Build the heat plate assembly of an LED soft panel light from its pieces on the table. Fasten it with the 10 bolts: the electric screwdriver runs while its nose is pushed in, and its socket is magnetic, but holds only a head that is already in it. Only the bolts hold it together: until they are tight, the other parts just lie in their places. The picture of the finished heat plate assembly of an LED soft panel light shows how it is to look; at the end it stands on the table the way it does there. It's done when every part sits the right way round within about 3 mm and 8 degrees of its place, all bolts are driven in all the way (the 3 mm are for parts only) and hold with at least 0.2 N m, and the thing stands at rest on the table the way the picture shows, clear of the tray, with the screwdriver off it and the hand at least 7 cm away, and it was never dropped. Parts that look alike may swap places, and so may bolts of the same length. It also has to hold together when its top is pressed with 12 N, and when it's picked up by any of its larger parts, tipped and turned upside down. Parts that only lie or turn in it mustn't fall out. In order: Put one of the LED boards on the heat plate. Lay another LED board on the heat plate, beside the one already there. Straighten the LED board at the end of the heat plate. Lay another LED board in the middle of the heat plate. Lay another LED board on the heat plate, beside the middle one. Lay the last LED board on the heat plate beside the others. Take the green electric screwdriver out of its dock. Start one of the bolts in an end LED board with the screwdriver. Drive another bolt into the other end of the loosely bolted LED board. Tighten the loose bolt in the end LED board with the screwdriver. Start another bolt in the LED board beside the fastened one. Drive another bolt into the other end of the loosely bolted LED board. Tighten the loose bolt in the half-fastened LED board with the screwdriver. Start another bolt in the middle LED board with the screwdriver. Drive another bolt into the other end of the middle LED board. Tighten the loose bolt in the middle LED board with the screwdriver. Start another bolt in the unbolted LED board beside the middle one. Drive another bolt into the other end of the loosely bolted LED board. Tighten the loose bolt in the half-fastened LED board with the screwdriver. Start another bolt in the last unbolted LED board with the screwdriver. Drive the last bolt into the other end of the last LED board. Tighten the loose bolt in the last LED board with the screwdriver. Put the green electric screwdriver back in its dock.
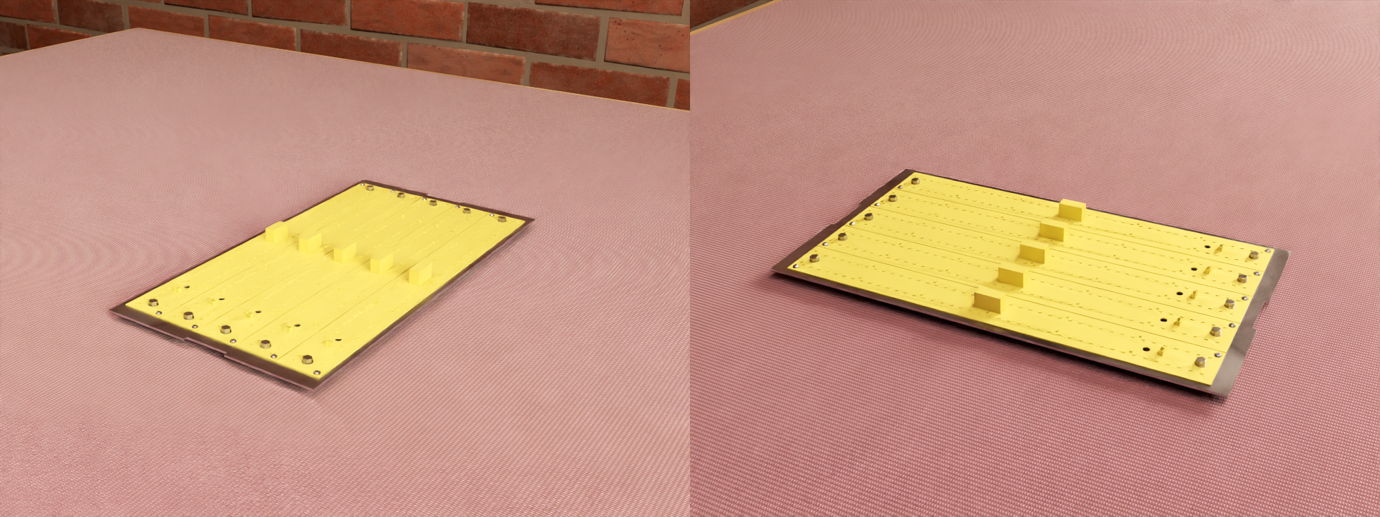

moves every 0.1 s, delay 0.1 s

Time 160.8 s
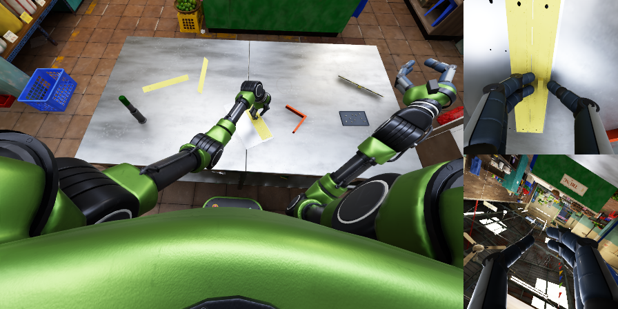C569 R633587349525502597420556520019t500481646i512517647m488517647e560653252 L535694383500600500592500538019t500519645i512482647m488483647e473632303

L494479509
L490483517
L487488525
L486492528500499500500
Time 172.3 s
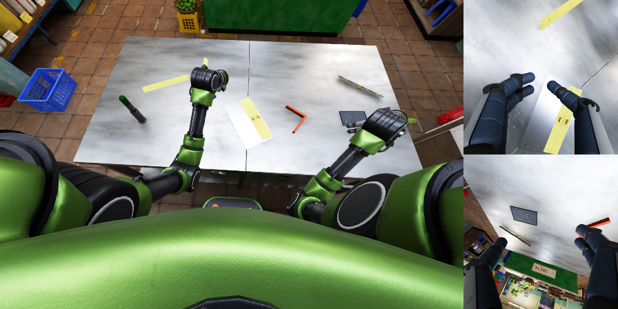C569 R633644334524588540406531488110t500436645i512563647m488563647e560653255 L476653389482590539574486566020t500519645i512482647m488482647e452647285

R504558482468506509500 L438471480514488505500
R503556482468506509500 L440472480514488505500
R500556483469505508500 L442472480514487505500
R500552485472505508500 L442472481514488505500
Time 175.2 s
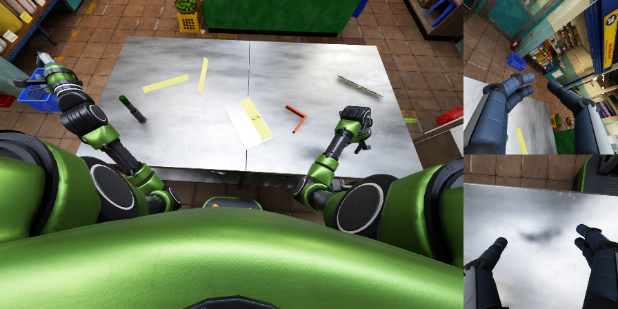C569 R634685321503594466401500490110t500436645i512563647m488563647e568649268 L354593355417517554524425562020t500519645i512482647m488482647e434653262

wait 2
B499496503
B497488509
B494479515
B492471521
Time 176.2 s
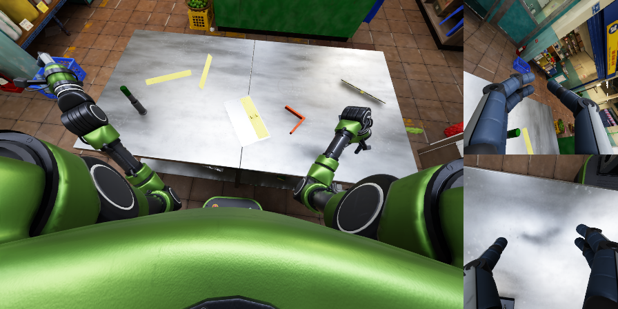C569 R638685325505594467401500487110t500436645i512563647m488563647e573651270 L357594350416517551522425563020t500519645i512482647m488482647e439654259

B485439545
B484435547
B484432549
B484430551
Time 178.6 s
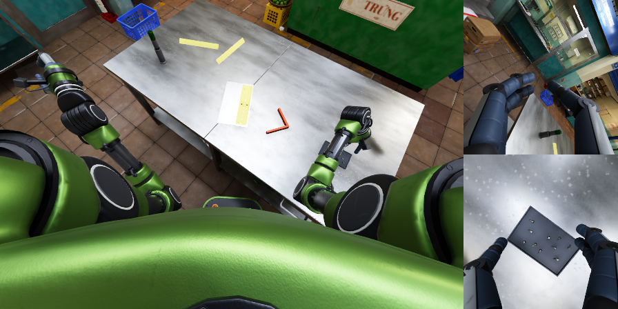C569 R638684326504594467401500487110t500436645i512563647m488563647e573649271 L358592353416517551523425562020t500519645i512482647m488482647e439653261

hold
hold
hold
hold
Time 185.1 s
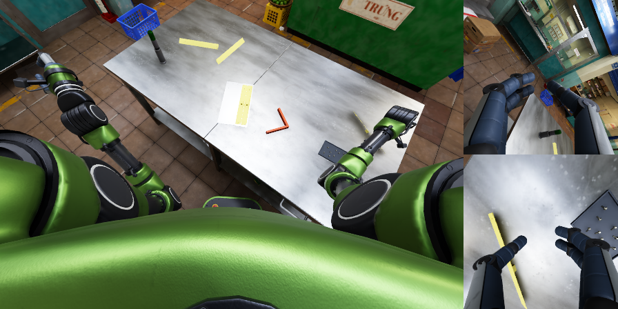C569 R676684336502599488404498473042t500470645i512530647m488530646e595638281 L357592353416517551523425562020t500519645i512482647m488482647e439653261

R541506509508495501500t500522492i500481495m500481495
R532505508507496500500t500484506i500510503m500511503
R524504506505497500500t500475510i500517506m500518506
R514503503
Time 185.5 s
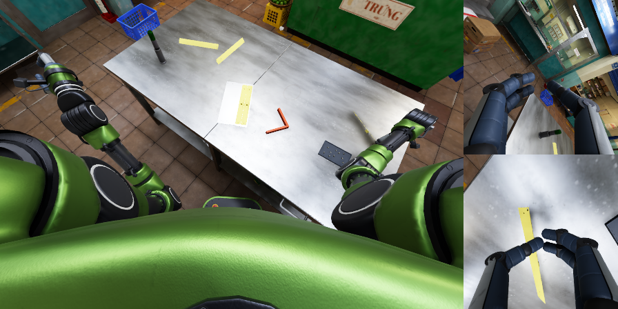C569 R691686340500600497405499467004t500492638i512513642m488512642e606630284 L357592353416517551523425562020t500519645i512482647m488482647e439653261

hold
hold
R499499499501500500500
Ri500501500
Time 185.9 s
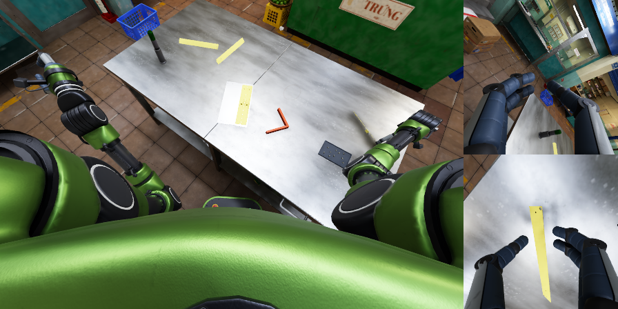C569 R695687341500600499406500466039t500471646i512527647m488528647e609628285 L357592353416517551523425562020t500519645i512482647m488482647e439653261

hold
hold
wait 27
R499494500
R499486503
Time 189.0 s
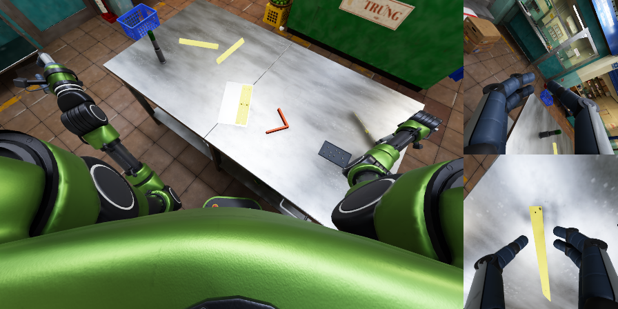C569 R695687341500600500406500466040t500471646i512528647m488528647e609628284 L357592353416517551523425562020t500519645i512482647m488482647e439653261

R499476505
R499467505
R499463505500499500500
R499462504
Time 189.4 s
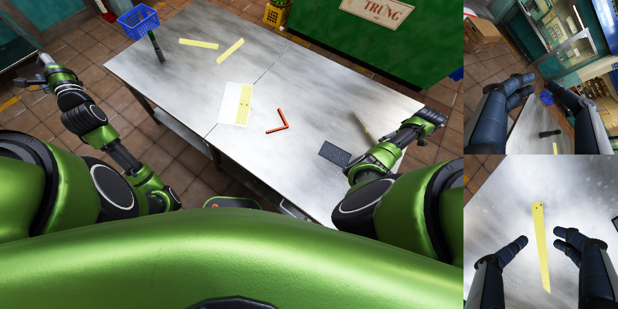C569 R695681343500600500406500466040t500471646i512528647m488528647e609627285 L357592353416517551523425562020t500519645i512482647m488482647e439653261

R499466504
R499471503
R499479501
R499488500
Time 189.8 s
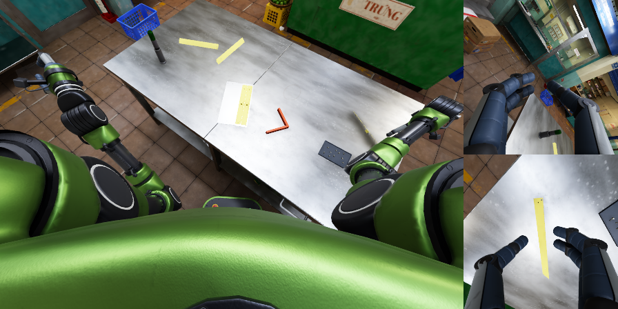C569 R695671344500600500406500466040t500471646i512528647m488528647e610626287 L357592353416517551523425562020t500519645i512482647m488482647e439653261

hold
hold
hold
hold
hold
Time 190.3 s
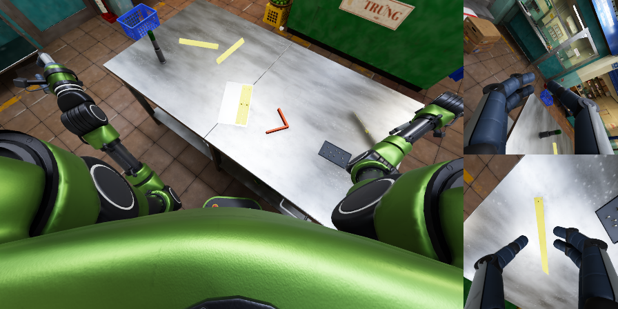C569 R695667345500600500406500466040t500471646i512528647m488528647e611625287 L357592353416517551523425562020t500519645i512482647m488482647e439653261

hold
R499502499 L499503499
R499509499e500510500 L499510499e500510501
R499518499e500520500 L499519499e499519501
R499526499e500530500 L499528499e499530502
R500531499e500534501 L499532499e499534502
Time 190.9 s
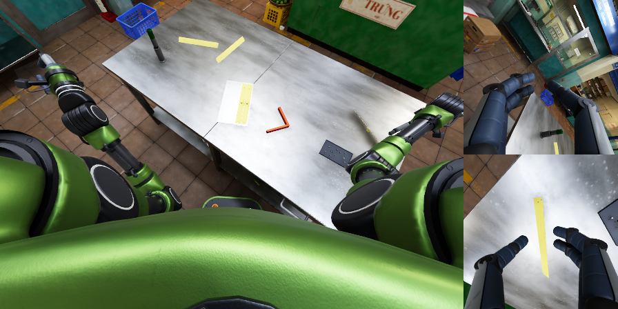C568 R698666343500600500406500467040t500471646i512528647m488528647e613624286 L360592355417517552523425562020t500519645i512482647m488482647e441652263

R500534499e500536501 L499535499e499536501
R500533499e500536501 L499534499e498537502
R499528499e501534501 L499529498e497534504
R499520499e501527501 L499521498e497528505
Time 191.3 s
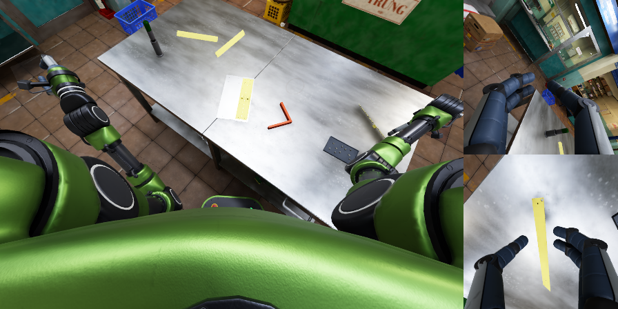C569 R697671342500600500406500466040t500471646i512528647m488528647e612626284 L360596353416518552523425562020t500519645i512482647m488482647e441654260

hold
L499504499
hold
hold
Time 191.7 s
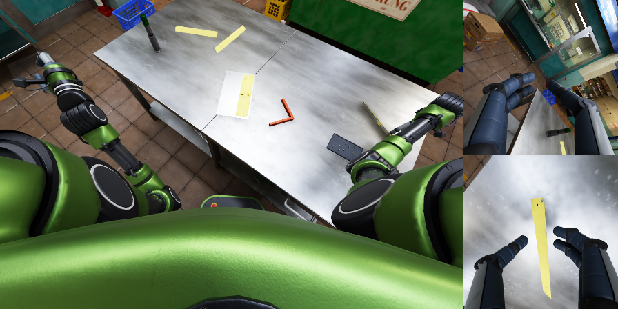C569 R694666342500600500406500466040t500471646i512528647m488528647e609625285 L356591352416517552523425562020t500519645i512482647m488482647e437653260

R499500499
hold
hold
hold
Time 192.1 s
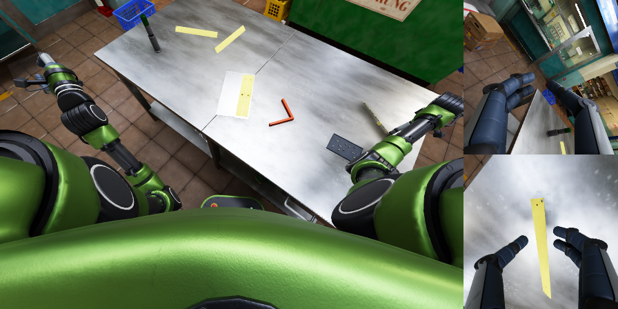C569 R694667343500600500406500466040t500471646i512528647m488528647e609625285 L357592352416517552523425562020t500519645i512482647m488482647e438653260

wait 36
R499498502t500498500i500502500m500502500
R496498509
R493497517
R492497522
R492498524
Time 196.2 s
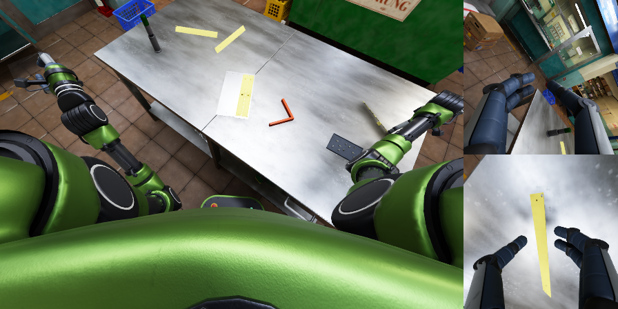C569 R693667345500600500406500466043t500469646i512530647m488529647e609624287 L356592352416517552523425562020t500519645i512482647m488482647e438653260

R491502524
R493507520501499499500
R494514514
R496520506
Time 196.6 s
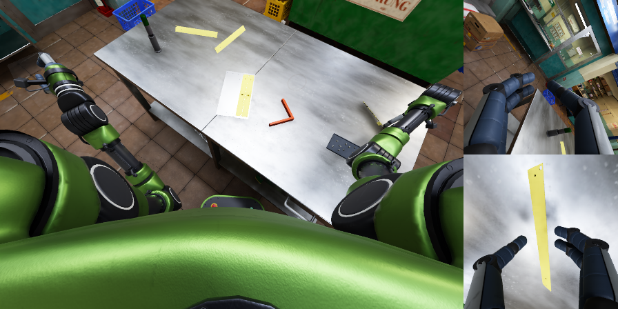C569 R691667353500600500406500466043t500469646i512530647m488530647e609621291 L357592352416517552523425562020t500519645i512482647m488482647e438653260

R498521501
R499517499
R500510499
hold
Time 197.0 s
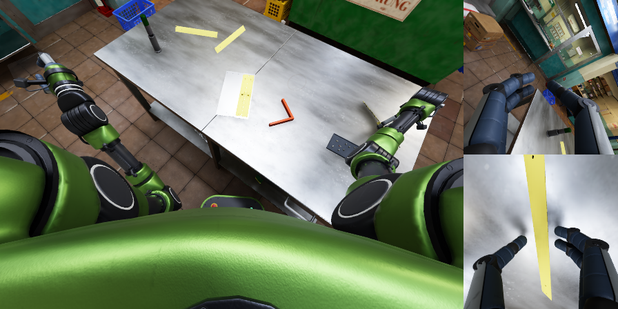C569 R690674355500600500406500465043t500469646i512530647m488530647e608622291 L357592352416517552523425562020t500519645i512482647m488482647e438653260

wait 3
L499500499
hold
Rt500505500i500495500m500495500
hold
R500499499t500512500i500488500m500488500
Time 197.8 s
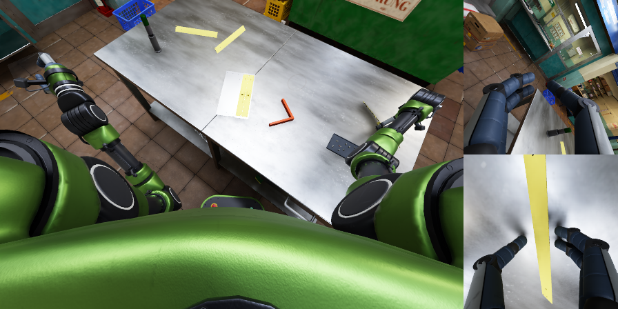C569 R690675355500600501406500465043t500469646i512530647m488529647e609621291 L356592352416517552523425562020t500519645i512482647m488482647e438653260

Rt500503499i500497499m500498499
Rt500514495i500489497m500489497
R500499499t500524489i500480493m500481493
Rt500530484i500475490m500475490
